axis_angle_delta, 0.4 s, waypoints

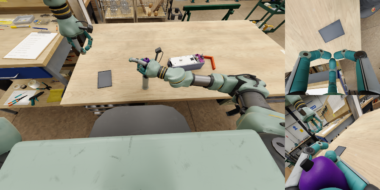R 490 28 183, 49 87 -2, 39 -24 -89, 34, tips 0 -21 147, -23 -14 63, 22 -16 91. L 538 269 223, 0 0 -100, -97 -23 0, 8, tips 0 12 133, 10 -6 132, -11 -6 133. Base. Camera 92 -3 537, 49 -2 -87, -5 -100 0

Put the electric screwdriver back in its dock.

right position: 0.0 0.0 0.1; rotation: -0.97 0.23 0.05 0.4; gripper: 14.2; thumb: 0.0 -6.0 0.0; index: 9.6 5.4 8.3; middle: -9.3 5.7 5.5
left position: 0.0 0.0 0.0; gripper: 0.8; thumb: 0.0 -0.1 0.0; index: 0.0 0.0 0.0; middle: 0.0 0.0 0.0
base: 0.0 0.0 0.0
